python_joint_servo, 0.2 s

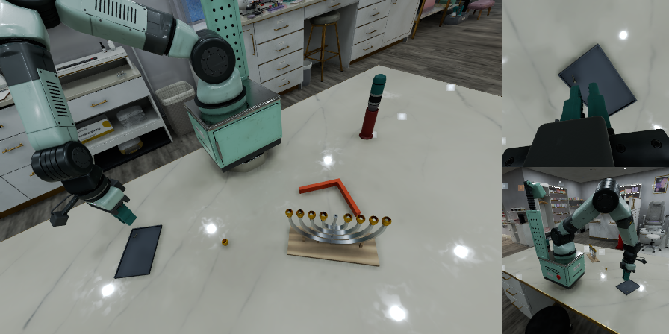R joints 102 52 38 116 -57 37 -149, 123 -422 859, -3 6 -100, 82 58 0, 11. Camera 637 -253 1330, -67 29 -68, 51 84 -15
arm.servo_j([1.784, 0.914, 0.666, 2.027, -0.991, 0.650, -2.598])
arm.gripper.move(0.011)

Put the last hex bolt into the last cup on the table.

arm.servo_j([1.824, 0.939, 0.698, 1.976, -1.002, 0.720, -2.791])
